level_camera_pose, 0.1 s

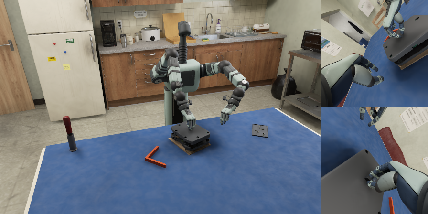R 160 752 1224, -2 99 -11, 54 -8 -84, 3, tips 13 31 104, 21 46 105, 6 47 105, -8 36 47. L 351 711 1208, -16 97 -18, 65 24 72, 9, tips 13 -24 105, 13 -54 105, 5 -36 62, -8 -34 55. Base. Camera 1615, -1 44 90, 100 3 0
R540688556498599489554492416003t500500500i500500500m500500500r500500500 L588678552484597482565524572009t500500500i500500500m500500500r500500500 B500500500

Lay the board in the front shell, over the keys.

R540690556498599489554492416000t501510497i499495498m500494497 Lt500499499i500500499
